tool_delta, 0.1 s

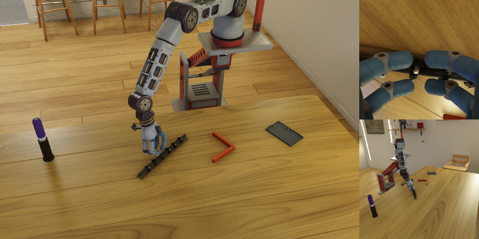R -87 1094 1084, 25 96 -13, 41 2 91, 11, tips 18 -14 131, 18 14 131, -18 14 131, -18 -14 131. Base. Camera 1125, 0 64 76, 100 -1 0

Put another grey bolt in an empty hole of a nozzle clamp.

R467524493507495506501t500501500i500500500m500500500r500500500 B500500500
